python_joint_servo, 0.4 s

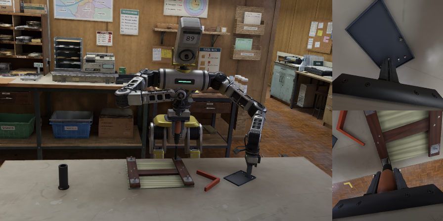R joints 77 30 -80 117 82 -98 86, 350 -68 953, -1 0 -100, 0 -100 0, 34. L joints 52 43 -67 75 -115 79 -77, 492 295 775, 0 0 -100, -97 26 0, 1. Torso joints 427. Base. Camera 1874 -374 1515, -95 15 -28, 14 99 6
right.servo_j([1.336, 0.516, -1.389, 2.046, 1.423, -1.717, 1.500])
right.gripper.move(0.034)
left.servo_j([0.913, 0.755, -1.169, 1.306, -2.004, 1.380, -1.336])
left.gripper.move(0.001)
torso.move(0.427)
base.move(0.000, 0.000, 0.000)

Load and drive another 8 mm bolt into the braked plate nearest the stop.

right.servo_j([1.324, 0.519, -1.398, 2.043, 1.407, -1.707, 1.495])
right.gripper.move(0.025)
left.servo_j([0.916, 0.764, -1.164, 1.334, -1.995, 1.392, -1.321])
left.gripper.move(0.000)
